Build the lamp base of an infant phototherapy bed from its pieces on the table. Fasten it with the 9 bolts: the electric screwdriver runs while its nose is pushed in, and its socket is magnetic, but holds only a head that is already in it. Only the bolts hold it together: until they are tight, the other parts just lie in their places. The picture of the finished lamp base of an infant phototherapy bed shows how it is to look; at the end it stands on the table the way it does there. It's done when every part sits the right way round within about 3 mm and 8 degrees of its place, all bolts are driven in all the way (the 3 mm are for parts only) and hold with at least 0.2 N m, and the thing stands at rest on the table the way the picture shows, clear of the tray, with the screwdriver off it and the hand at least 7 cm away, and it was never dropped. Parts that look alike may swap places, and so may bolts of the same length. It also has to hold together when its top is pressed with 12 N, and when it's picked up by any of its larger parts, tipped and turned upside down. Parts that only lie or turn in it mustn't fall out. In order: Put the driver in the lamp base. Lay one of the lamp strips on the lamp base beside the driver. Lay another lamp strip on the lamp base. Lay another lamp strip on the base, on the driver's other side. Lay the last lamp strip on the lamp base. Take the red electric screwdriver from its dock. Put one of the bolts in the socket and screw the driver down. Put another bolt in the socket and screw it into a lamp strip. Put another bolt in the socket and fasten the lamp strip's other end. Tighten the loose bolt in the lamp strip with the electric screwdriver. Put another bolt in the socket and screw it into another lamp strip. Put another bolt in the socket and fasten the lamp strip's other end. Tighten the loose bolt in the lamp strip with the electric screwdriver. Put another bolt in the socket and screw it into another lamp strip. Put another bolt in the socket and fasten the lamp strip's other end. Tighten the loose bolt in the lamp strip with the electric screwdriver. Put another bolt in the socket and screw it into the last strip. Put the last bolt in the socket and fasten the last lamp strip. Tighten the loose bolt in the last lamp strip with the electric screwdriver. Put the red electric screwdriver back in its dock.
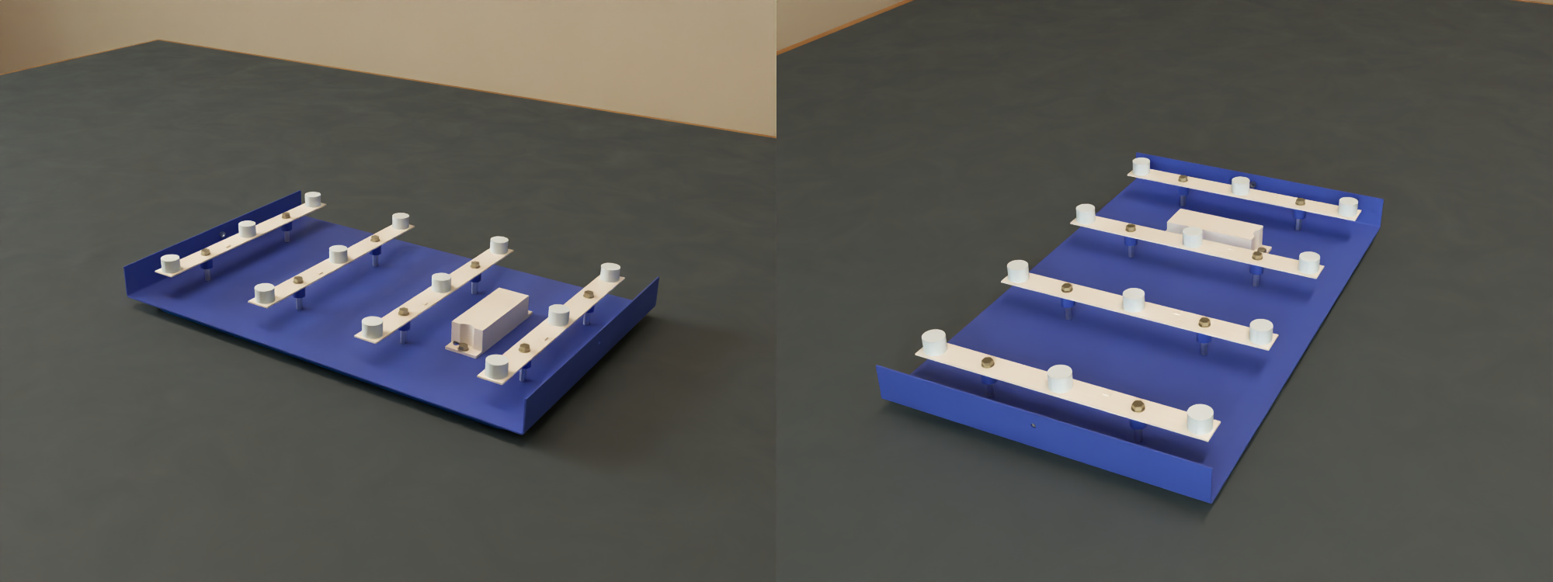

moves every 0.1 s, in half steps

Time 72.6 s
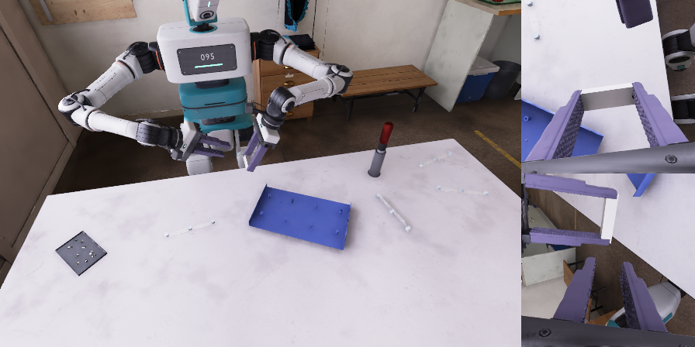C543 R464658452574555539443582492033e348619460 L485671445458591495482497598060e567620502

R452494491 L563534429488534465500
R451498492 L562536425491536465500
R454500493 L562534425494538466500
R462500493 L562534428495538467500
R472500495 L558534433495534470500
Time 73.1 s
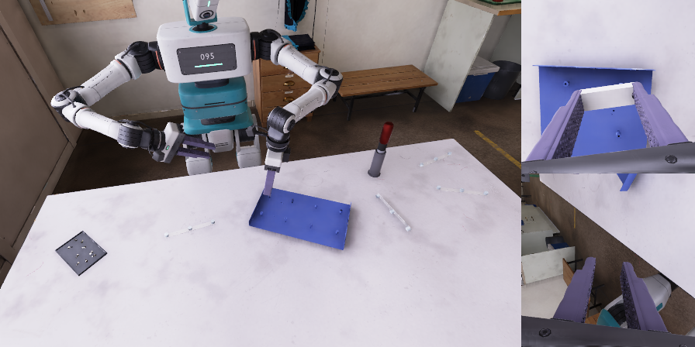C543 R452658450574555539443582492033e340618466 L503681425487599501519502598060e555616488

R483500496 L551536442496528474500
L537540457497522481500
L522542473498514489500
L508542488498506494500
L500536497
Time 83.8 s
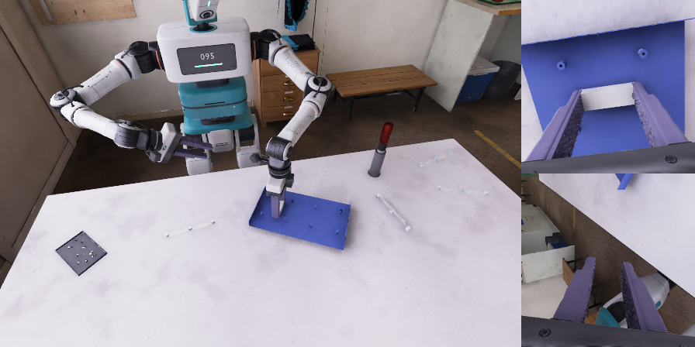C543 R451658450574555539443582492033e339618467 L510698417499600500533500594060e546621482

hold
hold
hold
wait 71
L500502500
L500494500
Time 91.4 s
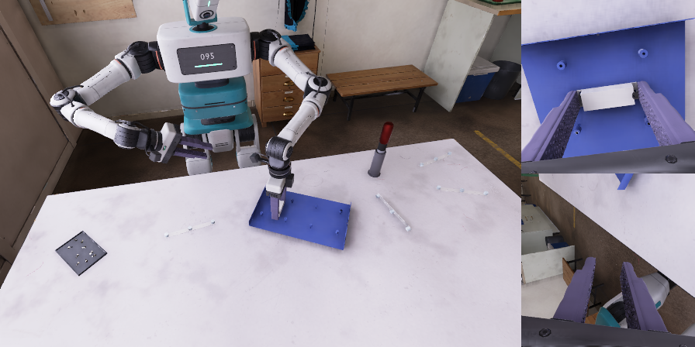C543 R451658450574555539443582492033e339618467 L510698417499600500533500594074e546621482

L500480500
L498458501
L497442503500504500500
L492434512500514500500
L484432524500524500500
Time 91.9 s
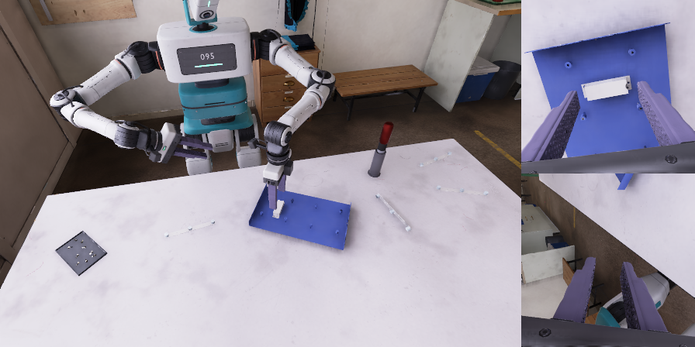C543 R451658450574555539443582492033e339618467 L508684419499600500540500592074e548616482

L478438535500536500500
L473442542502544499500
L472448541502546499500
L471456536501542502500
L477466528501532502500
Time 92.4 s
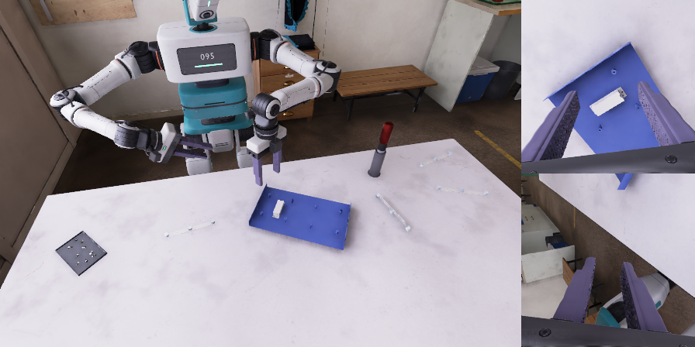C543 R451658450574555539443582492033e339618467 L500670429499600499572501569074e552609484

L487478519502520499500
L494490508502510499500
L497498503
L500500500501500502500
hold
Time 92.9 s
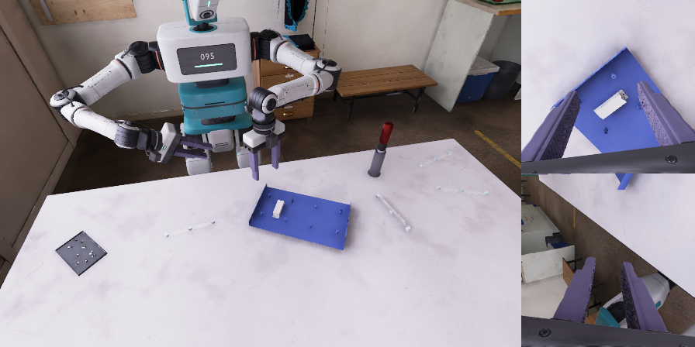C543 R451658450574555539443582492033e339618467 L499667431500600500577500564074e552608484

hold
hold
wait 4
R503500500 L503500503 B497500506
R511500501500498500500 L514500507500496500500 B492500518
R525500505500492500500 L529500515500492500500 B485500531
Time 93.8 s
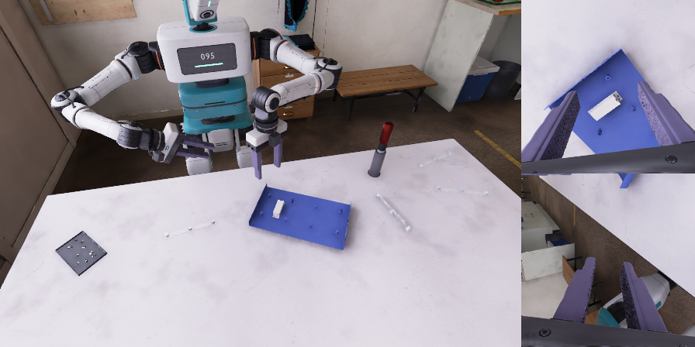C543 R454658452573555541443582491033e342618465 L503668434500600500574500567074e554608489

R535500507500490500500 L540500521500490500500 B480499543
R538500507500490500500 L541500525500490500500 B475499553
R532500506500490500500 L535498525500492500500 B471498561
R529498509498492501500 L531498523500492500500 B468498568
R522498510497494500500 L524498521500492500500 B466498572
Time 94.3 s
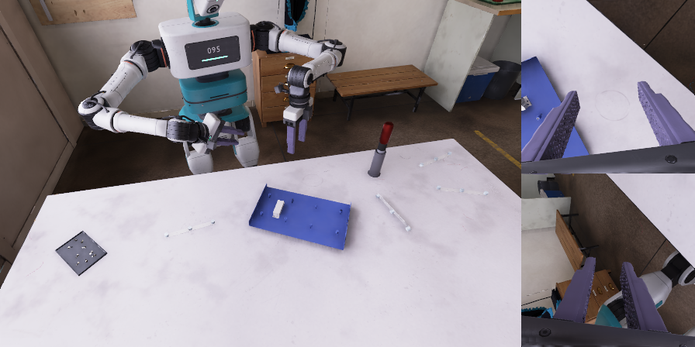C543 R479658473556555562449582474033e369619455 L531668471500600500551500586074e567608537

R517500507 L517500517 B466498572
R508500503500498500500 L508500509500498500500 B467498571
R499500498500500500500 L497500500 B469498567
R493500495 L493500492502502499500 B472498561
R486500491500504500500 L488500484502504499500 B476498552
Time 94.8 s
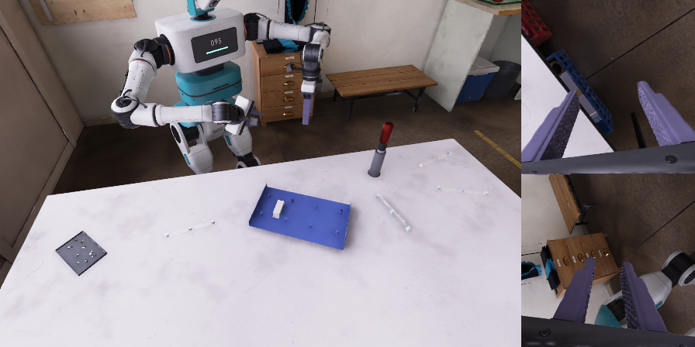C543 R494658504537555575458582460033e393619456 L544667517500600499525501597074e561608589

R481500485500508500500 L485500473500506500500 B481499542
R479500479502510499500 L484502466500508500500 B486500530
R475500477502510499500 L481500460500510500500 B492500517
R473502476500510500500 L477500456500510500500 B500500505
R473502476500508500500 L477500459500510500500 B511500500
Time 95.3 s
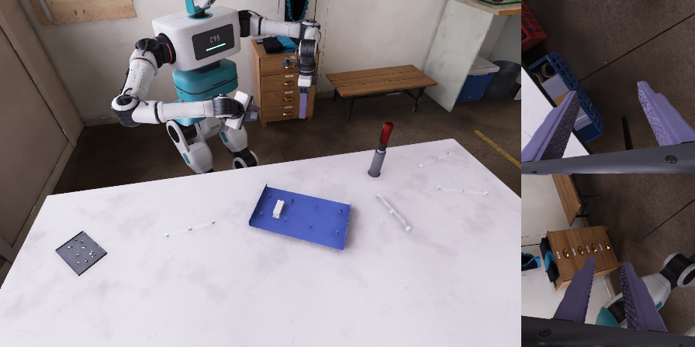C543 R490657510536555575459582460033e391619457 L540667523500600499523501597074e553608597

R481502482501506502500 L485502471500508500500 B525500499
R492502491501504502500 L494502484 B538500500
R499502496 L501504492 B548500500
L502502496 B555500500
B558500500
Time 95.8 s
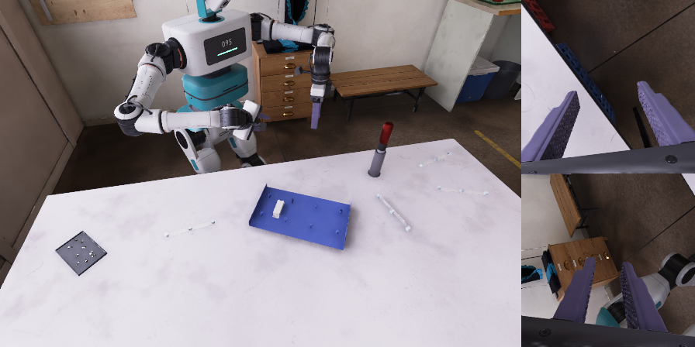C543 R503658491539555574457582461033e401618441 L554667503500600499526501596074e567608577

B557500500
B553500500
B546500500
B535500500
B522500500
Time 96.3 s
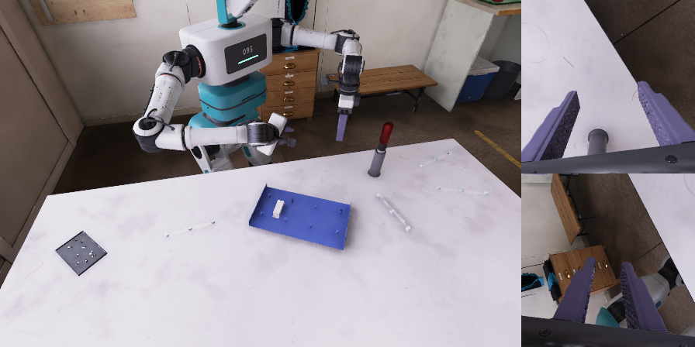C543 R522658471538555574457582462033e421618421 L573668483499600500526501596074e586608557

L497498503 B509500499
R496498501 L494498500500502500500 B503500493
R489498494500504500500 L489498488500504500500 B505500482
R481500485500508500500 L483500472502506499500 B512500468
R473502478500510500500 L477502462502510499500 B518499456
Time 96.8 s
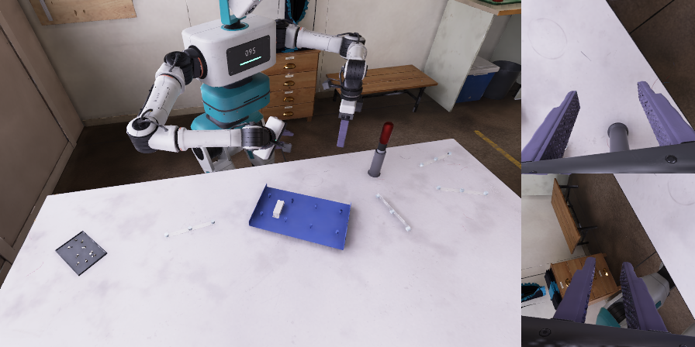C543 R519658463544555571454582465033e414618421 L570667471499600500534501594074e589608543

R470502481500510500500 L473502463500510500500 B523499446
R473500484500510500500 L472500468499510498500 B526499438
R477500488500508500500 L476500473499508498500 B527498432
R479500492502506499500 L480500480500506500500 B528498428
R483500496502504499500 L484500488500504500500 B529498427
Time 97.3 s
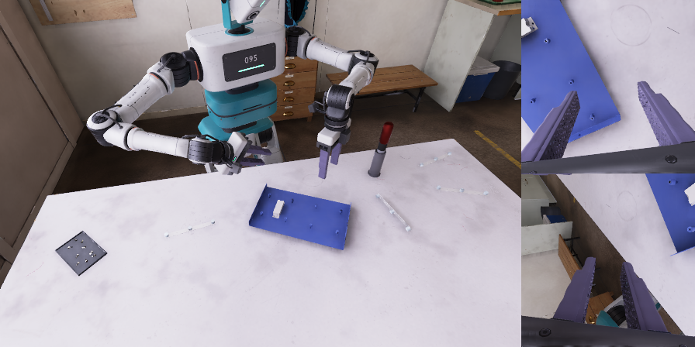C543 R498658438565555552446582482033e383616430 L549668429500600500563500578074e585608493

R493500501500502500500 L492500494 B528498429
R500500500 L500500500 B526498433
R506500500500498500500 L507498505 B524499440
R514500501500494500500 L515498508498496501500 B521499448
R523500502500492500500 L525500510498494501500 B516499458
